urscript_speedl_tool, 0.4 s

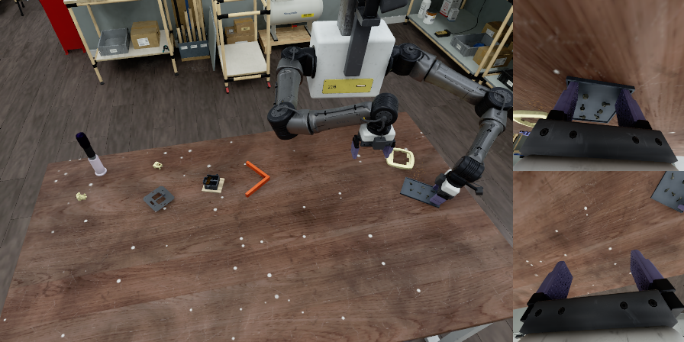R 355 775 756, 0 100 0, 100 0 2, 94. L 687 1045 781, -19 98 10, -48 0 -87, 61. Base. Camera 1824, -2 75 66, 100 2 0

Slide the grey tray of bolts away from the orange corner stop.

speedl(in_tool([0.000, 0.000, 0.000, 0.00, 0.00, 0.00]), a=5) # right
rq_move(0) # right
speedl(in_tool([0.011, -0.003, -0.004, 0.00, 0.01, 0.00]), a=5) # left
rq_move(90) # left
set_base([0.000, 0.000, 0.000])
